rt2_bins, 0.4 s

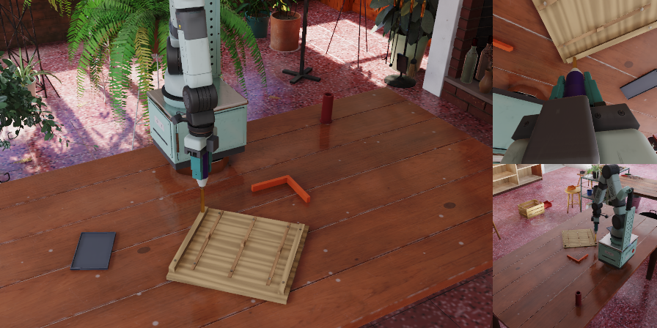R 290 -124 166, 1 -1 -100, 56 -83 1, 35. Camera 1553 -698 1068, -73 42 -54, 48 88 2

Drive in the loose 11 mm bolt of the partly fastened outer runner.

0 128 128 130 128 128 133 186
